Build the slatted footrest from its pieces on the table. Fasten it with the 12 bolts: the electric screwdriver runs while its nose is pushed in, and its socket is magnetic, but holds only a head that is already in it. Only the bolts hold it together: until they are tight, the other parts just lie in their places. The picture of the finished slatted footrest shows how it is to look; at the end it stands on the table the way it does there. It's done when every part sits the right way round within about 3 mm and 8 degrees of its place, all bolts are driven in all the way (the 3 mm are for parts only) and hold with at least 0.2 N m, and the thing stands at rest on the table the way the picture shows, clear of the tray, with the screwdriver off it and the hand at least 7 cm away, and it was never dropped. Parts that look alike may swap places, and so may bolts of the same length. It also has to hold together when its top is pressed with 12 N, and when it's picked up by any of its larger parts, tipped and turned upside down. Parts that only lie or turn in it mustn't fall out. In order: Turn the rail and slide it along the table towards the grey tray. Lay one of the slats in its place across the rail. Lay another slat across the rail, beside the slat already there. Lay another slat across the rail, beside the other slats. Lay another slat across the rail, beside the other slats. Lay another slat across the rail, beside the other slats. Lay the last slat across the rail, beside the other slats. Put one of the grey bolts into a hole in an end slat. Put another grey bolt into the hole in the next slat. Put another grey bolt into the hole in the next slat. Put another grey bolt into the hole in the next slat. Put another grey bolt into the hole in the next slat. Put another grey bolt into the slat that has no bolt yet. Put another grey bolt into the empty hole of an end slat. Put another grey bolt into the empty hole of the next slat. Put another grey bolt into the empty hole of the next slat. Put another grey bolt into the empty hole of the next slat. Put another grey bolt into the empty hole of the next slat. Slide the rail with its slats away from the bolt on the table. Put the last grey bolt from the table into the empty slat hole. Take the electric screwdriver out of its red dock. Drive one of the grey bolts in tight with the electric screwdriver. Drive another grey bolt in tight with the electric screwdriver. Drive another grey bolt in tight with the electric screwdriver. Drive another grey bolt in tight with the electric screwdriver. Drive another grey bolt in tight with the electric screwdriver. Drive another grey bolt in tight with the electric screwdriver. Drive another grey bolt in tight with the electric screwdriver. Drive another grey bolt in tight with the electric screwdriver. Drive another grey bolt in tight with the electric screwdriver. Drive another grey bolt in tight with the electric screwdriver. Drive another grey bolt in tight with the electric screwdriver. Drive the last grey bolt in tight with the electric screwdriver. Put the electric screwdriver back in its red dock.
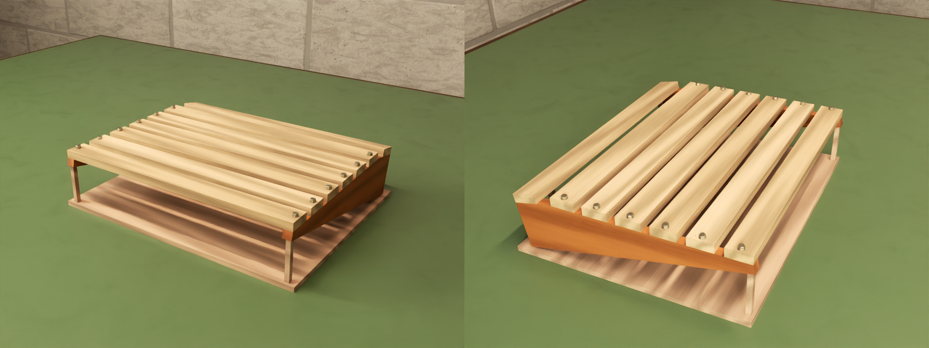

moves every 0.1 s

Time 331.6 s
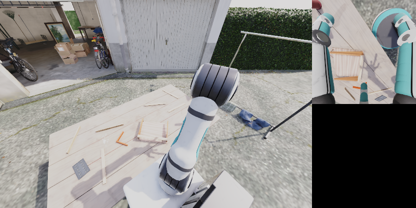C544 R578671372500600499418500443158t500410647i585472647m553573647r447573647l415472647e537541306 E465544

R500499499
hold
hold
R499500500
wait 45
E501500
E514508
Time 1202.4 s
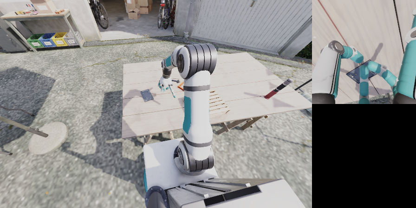C555 R517670404501600499406501466014t500485633i613463629m509512632r492512633l388464630e531550321 E489555

R450503506500499501500
R450506507501498501500
R452510508
R454516508500499500500
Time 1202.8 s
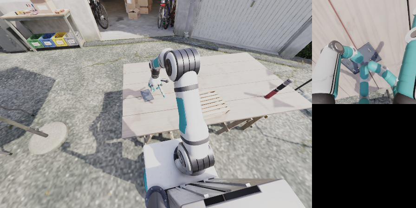C555 R499673408501600500407501464014t500485633i613463629m509512632r492512633l388464630e522555325 E489555

R457523508500499501500
R459528508500499501500
R465529507
R472527505501499501500
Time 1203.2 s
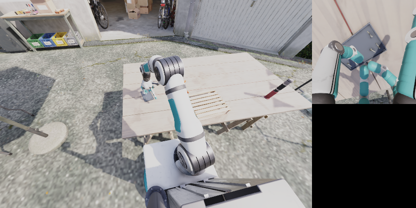C555 R481685411501600499407501463014t500485633i613463629m509512632r492512633l388464630e513566332 E489555

R480521503501499501500
R486514501
R492508500
hold
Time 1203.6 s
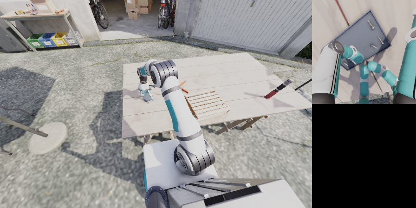C555 R474692412501600499407500462014t500485633i613463629m509512632r492512633l388464630e509573335 E489555

hold
hold
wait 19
R501501498500498500500t500498500m501501500r499501499
R503507494500494500500
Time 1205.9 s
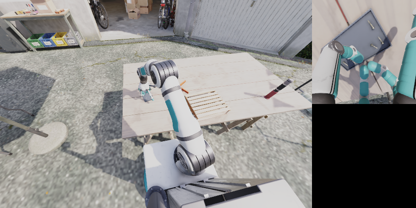C555 R474692412500600500408500461015t500484633i613463629m509512632r491512633l388464630e508573335 E489555

R505514489500490500500t500499500r499501500
R506520486500488500500
R505520487500489500500
R504515492
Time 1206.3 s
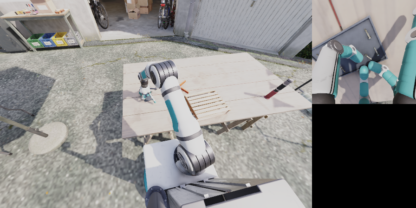C555 R476700408501600499415500447017t500483633i613463629m510513632r491513633l388464630e508573335 E489555

R502507497
R501502499
hold
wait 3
R501499499
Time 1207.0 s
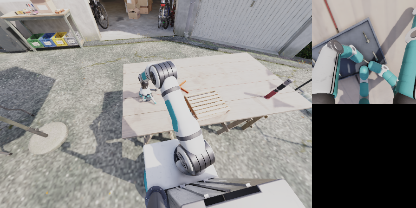C555 R476702407501600499416500446017t500483633i613463629m510513632r491513633l388464630e508574335 E489555

R501501499
R501504500
R502504500
R502503499
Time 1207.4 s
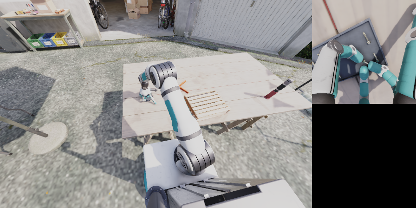C555 R476703407501600499416500446017t500483633i613463629m509513631r491513633l388464630e508575336 E489555

R502503499
R501502499500499500500t500502500m500501502r501498500l499500499
Rt500504500m499498502r502497500
R501502499t500504500m499498502
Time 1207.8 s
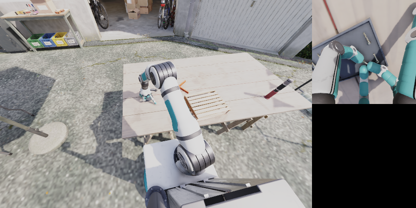C555 R476704407500600499416500446011t500486633i613463629m508511630r492511632l389464631e508575336 E489555

Rt500501500m501502502r500499500
Rt500503498i499500501m500500501r502498498l499499499
Rt500505496i496501504m499499500r503496497l502500502
Ri493502506l506502505
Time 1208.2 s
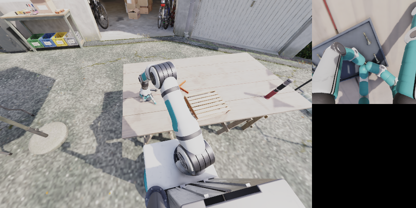C555 R476704407500600499416500446005t500490630i611464631m507508629r493509631l390464632e508575336 E489555

Ri493502506l508503506
Rt500502499i494502505m499500501
Ri494502505l506502505
Ri494502505l506502505
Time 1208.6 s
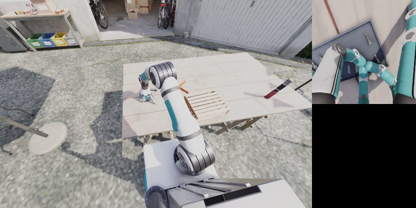C555 R476704407500600500416500446003t500491629i605466637m506507628r493507630l392465634e508575336 E489555

Rm499500501r503498499
Rt500501500
Rt500502500
hold
R501499499t500502499m498500500r503498498
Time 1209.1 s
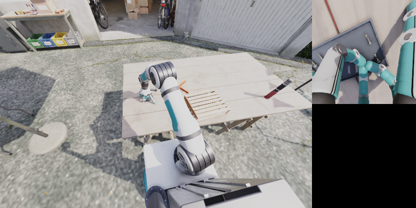C555 R476704408501600500416500446002t500492630i603466638m507507629r494507631l392465634e508575336 E489555

R501495499t500502498
R501490498m498499500
R501486498t500502499l506502505
R501486499l506502504
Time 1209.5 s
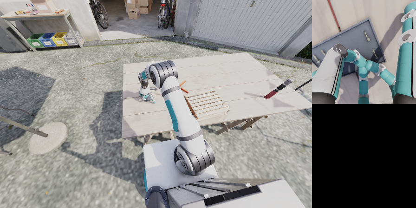C555 R476700407501600500416500446000t500493629i600467640m507506630r494506631l398467638e508573335 E489555

R501500499r503498498l504501503
Rm497499499l502500501
hold
hold
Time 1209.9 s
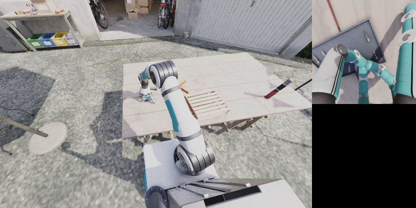C555 R476701407501600500416500446000t500494630i600467640m506506630r494506631l404469643e508573335 E489555

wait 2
R501498500
R500494501501501498500
R498490502503503495500
R495491504506506490500
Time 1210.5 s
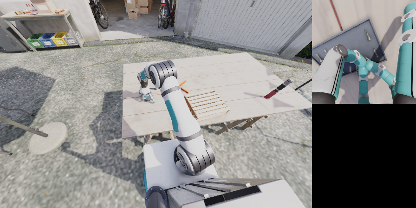C555 R476699408504600501415504447000t500494630i600467640m506506630r494506631l404469643e507573334 E489555

R494496506508508485500
R493501508509509483500
R493504508509509483500
R494505506507507487500
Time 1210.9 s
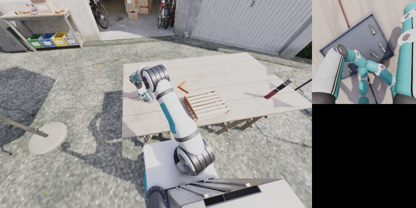C555 R474699412527596511413529460000t500494630i600467640m506506630r494506631l404469643e499579333 E489555

R496506504505504492500
R499505502503502496500
R501504500
hold
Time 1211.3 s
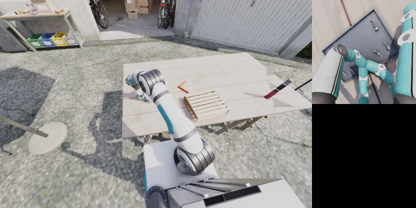C555 R473701413536592514414538465000t500494630i600467640m506506630r494506631l404469643e495584334 E489555

hold
R501499499
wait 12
R501500499t500501500m498500500
R500502498r503499499
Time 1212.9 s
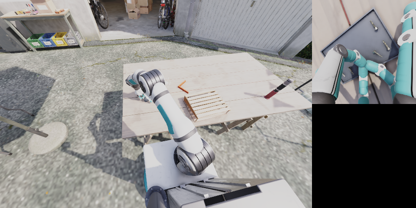C555 R473702413535592514414538465000t500493630i600467640m507506630r494506631l404469643e495584334 E489555

R499503498t500500501
R500503498m498500500l495499497
R500503498i501500499
R499502498i502500499l494498496
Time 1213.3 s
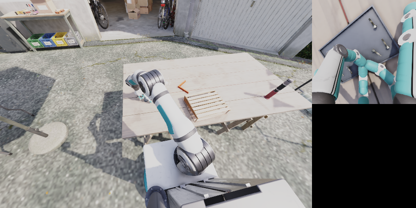C555 R472702413535593514414538465000t500493631i600468640m507505630r494505631l401468641e495584334 E489555

R498501497500500499500r502500500
R498498497501500497500i500500499l497499498
R498496497502500496500i501499499
R497495498502500496500i500500499l498500499
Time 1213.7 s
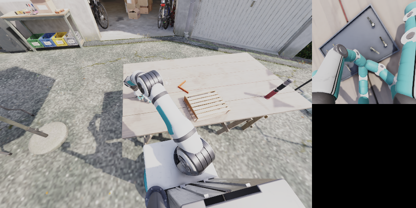C555 R471702412538591515415541466000t500493631i600467639m507506631r494506632l398467638e493585333 E489555

R497495498502500496500i498501501m498500500l499500499
R497497498501500497500
R498499498i497501502l498499499
R499501498499500502500
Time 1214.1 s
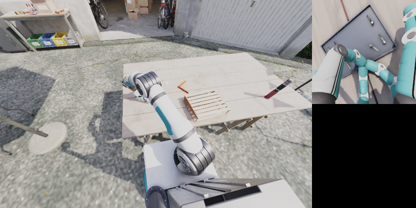C555 R469701411542589517417545467001t500493631i598468640m507506631r494506632l398467639e492586332 E489555

R500502498497500506500
R501502499495500511500
R501502499494500514500l501500501
R500501499494500515500
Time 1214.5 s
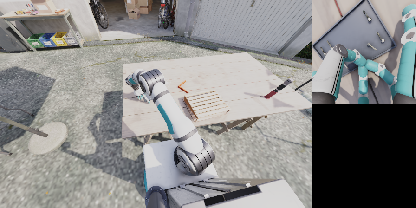C555 R468702411527596510411528464000t500493631i597469641m507506631r494506632l397466637e495583334 E489555

R499502499495500513500l501500501
R500501499496500510500r503499499l499500499
R501500499497500507500
R502497500
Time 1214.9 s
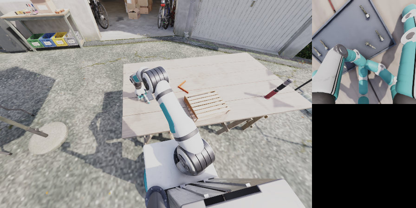C555 R468703411514599505408515463000t500493631i597469641m507506631r494505632l399467639e499581335 E489555

R502493500
R502488499t500501499
R502484499499500503500
R502481499496500510500
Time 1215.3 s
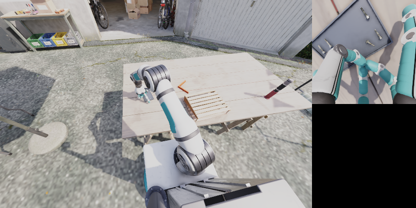C555 R468698410510599504408511462000t500493631i597469641m507506632r494506633l400467640e501578334 E489555

R502483500495500512500
R502490500497500508500
hold
hold
